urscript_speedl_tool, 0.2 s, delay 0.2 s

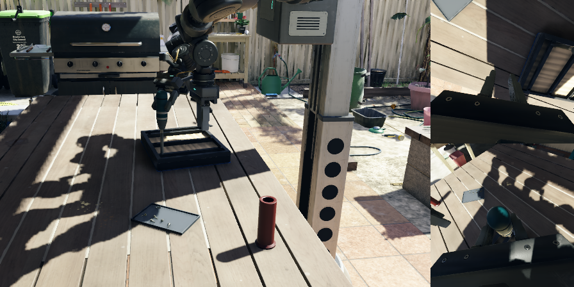R -165 341 1275, -32 62 -72, -92 -1 40, 36. L -30 362 1160, 0 100 0, -35 0 94, 28. Base. Camera 543, 1 34 94, 100 -2 0

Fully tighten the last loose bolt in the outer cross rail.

speedl(in_tool([0.000, 0.000, 0.000, 0.00, 0.00, 0.00]), a=5) # right
rq_move(254) # right
speedl(in_tool([0.000, 0.000, 0.000, 0.00, 0.00, 0.00]), a=5) # left
rq_move(189) # left
set_base([0.000, 0.000, 0.00])
